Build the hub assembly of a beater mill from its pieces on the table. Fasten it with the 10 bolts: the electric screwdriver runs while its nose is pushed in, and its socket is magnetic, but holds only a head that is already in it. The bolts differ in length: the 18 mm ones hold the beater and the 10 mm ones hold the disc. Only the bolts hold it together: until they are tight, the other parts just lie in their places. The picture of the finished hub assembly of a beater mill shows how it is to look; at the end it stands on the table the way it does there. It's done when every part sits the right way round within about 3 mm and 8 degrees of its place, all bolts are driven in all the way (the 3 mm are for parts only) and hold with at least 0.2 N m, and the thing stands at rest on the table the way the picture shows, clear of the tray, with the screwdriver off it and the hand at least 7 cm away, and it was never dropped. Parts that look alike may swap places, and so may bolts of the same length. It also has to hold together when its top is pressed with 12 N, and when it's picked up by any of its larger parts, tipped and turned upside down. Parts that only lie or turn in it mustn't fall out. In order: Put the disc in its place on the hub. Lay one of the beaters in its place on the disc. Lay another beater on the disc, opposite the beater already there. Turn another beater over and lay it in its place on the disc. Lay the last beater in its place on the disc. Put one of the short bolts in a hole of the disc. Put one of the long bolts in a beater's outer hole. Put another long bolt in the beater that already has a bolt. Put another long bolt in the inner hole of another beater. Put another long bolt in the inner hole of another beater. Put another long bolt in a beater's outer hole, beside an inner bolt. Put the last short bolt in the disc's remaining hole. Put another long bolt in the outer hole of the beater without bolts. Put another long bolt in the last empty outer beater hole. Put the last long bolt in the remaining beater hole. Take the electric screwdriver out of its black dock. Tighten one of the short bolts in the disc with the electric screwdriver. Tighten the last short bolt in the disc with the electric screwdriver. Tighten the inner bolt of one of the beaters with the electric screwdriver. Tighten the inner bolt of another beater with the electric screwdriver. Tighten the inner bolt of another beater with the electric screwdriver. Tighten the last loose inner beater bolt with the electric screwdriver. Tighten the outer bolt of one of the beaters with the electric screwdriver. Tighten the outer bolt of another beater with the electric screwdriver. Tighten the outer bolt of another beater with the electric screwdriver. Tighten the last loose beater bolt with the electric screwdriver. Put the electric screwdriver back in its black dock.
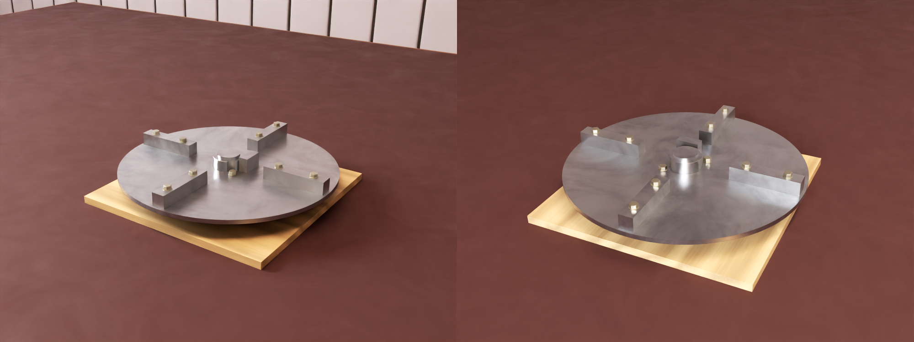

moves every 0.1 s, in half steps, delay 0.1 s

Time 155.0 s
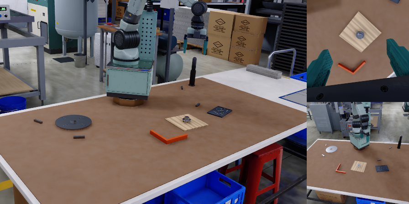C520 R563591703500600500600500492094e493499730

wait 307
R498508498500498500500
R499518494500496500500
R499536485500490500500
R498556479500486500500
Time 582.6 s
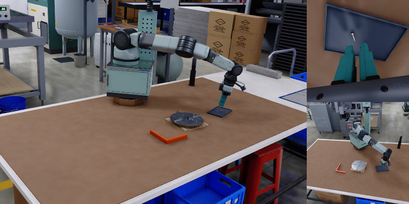C520 R615672729480598504485501401012e552585709

R504512501
hold
hold
R500500500
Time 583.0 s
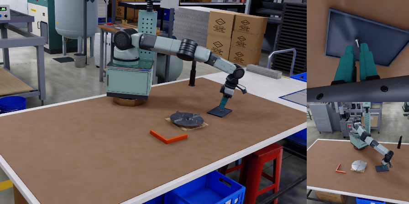C520 R616675730477597503486500401012e554589713

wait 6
R500502500
R500506500
R500510500
R500510500
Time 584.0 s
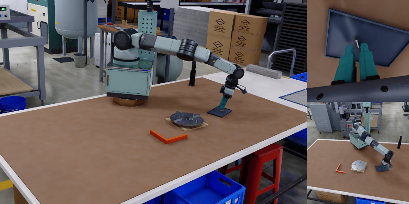C520 R616676729478597503486500401012e554589713

R500510500
R500512500
R498510500
R498508500
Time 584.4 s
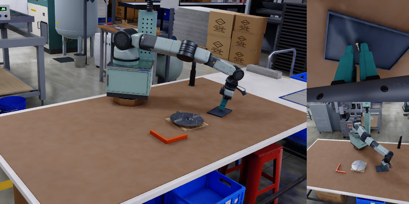C520 R616678730478597503486500401012e554591714

R500506498
hold
R500504500
R500502500
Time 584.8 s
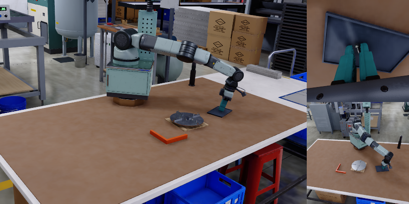C520 R616679729478597503486500401012e554592714

hold
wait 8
R500500500500500500488
hold
hold
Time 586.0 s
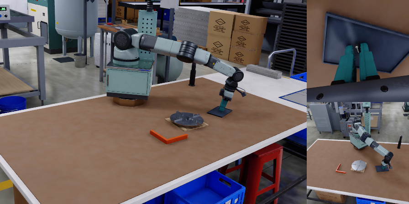C520 R616679729478597503486500401012e554592714

hold
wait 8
R500498500
R500494500
R500492500500502500500
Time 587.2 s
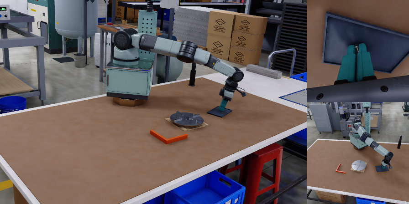C520 R616679730478597503486500401006e554592714

R500490500500508500500
R500490502500516500500
R502490502500522500500
R502496502500528500500
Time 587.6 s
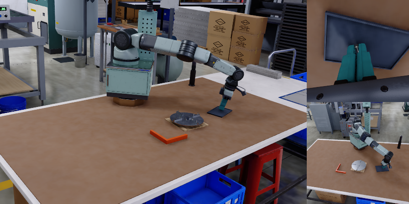C520 R616677730478597504480500402006e554590713

R500498502500534500500
R499500504502536500500e493504484
R501500504500536500500
R502502502500536500500
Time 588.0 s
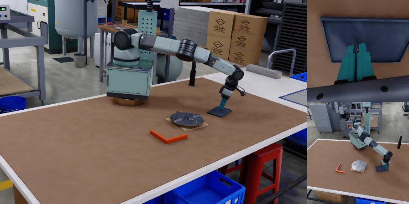C520 R616677730480597510458500409006e553590711

R504500503500536500500
R504500503500536500500
R503500505500536500500
R502500502500536500500
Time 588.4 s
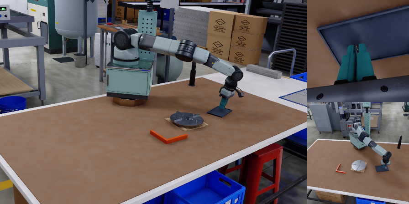C520 R616677731483597515435500424006e552589708

R502500500500536500500
R504500501500534500500
R504500503500536500500
R502500502500536500500
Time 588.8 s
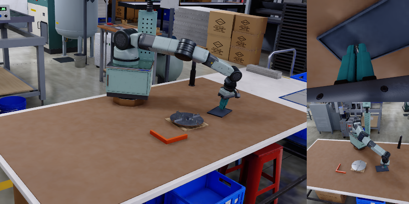C520 R617677731487597518417500444006e551587706

R504500501500536500500
R504502501500532500500e493498486
R502502500500528500500
R502506500500520500500
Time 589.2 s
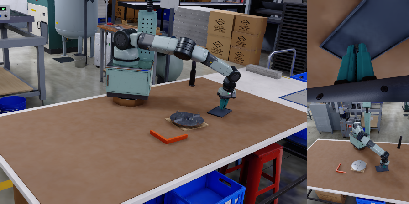C520 R617677732493597521405500468006e549586703

R502506498500514500500
R502506500
R500504500
hold
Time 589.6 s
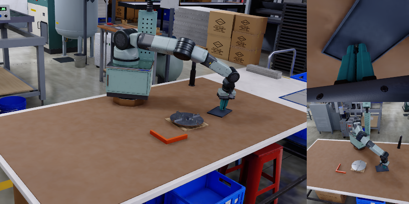C520 R618678732495597522402500479006e549586703

R500502500
hold
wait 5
R498502500
R498504500
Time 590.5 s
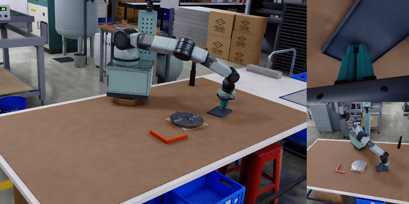C520 R618679732495597522402500478006e549586703

hold
R500502500
R500502500
hold
hold
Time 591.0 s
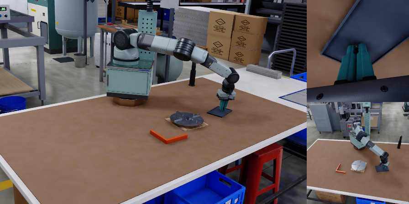C520 R618679732495597522402500478006e549587703

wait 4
R500500500500500500514
R500500500500500500505
hold
hold
hold
